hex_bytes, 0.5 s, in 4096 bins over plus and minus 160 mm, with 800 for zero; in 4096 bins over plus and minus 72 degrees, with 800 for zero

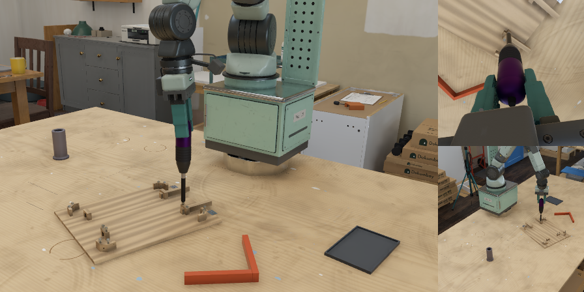R -69 279 918, 10 99 -2, 15 0 99, 35. Camera 485, 1 33 95, 100 -2 0

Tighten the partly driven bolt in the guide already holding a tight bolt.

80B801872800800800FFF
